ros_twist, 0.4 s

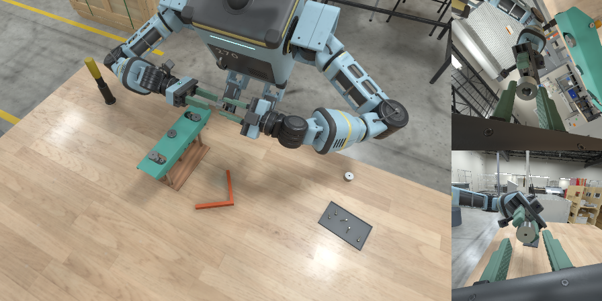R 424 50 289, 0 100 0, 95 0 30, 46. L 423 105 290, 0 -100 -1, 71 0 -70, 30. Base. Camera 904 369 901, -47 -27 -84, -46 89 -2

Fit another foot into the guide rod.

right_twist: {linear: {x: -0.006, y: 0.034, z: -0.001}, angular: {x: 0.10, y: 0.00, z: -0.09}}
right_gripper: {position: 0.046}
left_twist: {linear: {x: 0.000, y: 0.000, z: 0.000}, angular: {x: 0.00, y: 0.00, z: 0.00}}
left_gripper: {position: 0.015}
cmd_vel: {linear: {x: 0.000, y: 0.000}, angular: {z: 0.000}}
